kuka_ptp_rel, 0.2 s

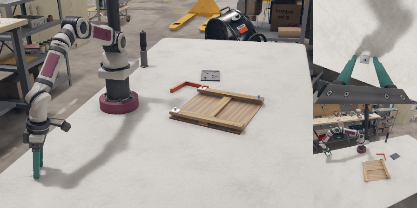R joints 91 61 68 -26 55 56, -49 -530 775, -15 -7 -99, 43 -90 0, 52. Camera 624 -1317 1419, -30 86 -41, 95 31 -4

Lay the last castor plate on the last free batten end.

PTP_REL {A1 0.00, A2 -1.24, A3 0.42, A4 -0.13, A5 0.97, A6 -0.51}
